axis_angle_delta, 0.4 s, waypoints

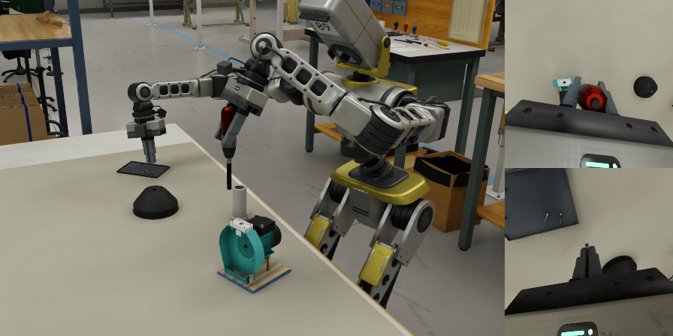R 402 -504 79, 4 23 -97, -53 83 18, 3. L 540 24 321, 47 -12 -87, -26 -97 -1, 30. Base. Camera 1278 920 724, -62 -68 -38, -74 67 1

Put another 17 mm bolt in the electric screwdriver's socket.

right position: 2.7 9.1 2.7; rotation: 0.50 0.24 -0.83 29.5; gripper: 0.6
left position: 0.9 -6.0 2.0; rotation: -0.57 -0.82 -0.10 0.4; gripper: 0.0
base: 0.0 0.0 0.0
